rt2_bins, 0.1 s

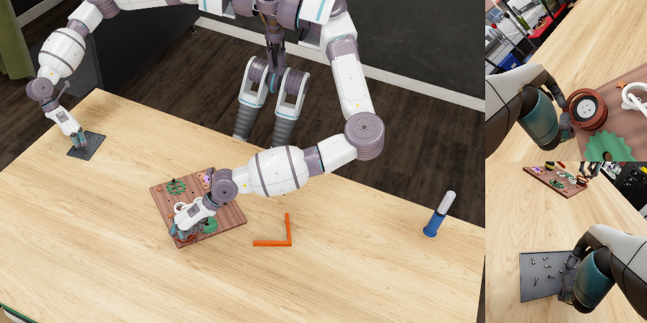R 551 -562 785, -15 4 -99, 42 91 -2, 3, tips 24 41 133, 27 75 135, 9 54 93. L 756 52 809, -1 -1 -100, -81 58 0, 2, tips 25 -43 133, 27 -75 135, 9 -56 79. Base. Camera 1550 543 2149, -64 -26 -72, -43 90 5

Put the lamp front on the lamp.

0 128 128 128 128 128 128 249 128 128 128 128 128 128 128 128 128 129 128 125 125 130 128 255 128 128 128 128 128 128 128 128 128 128 128 128
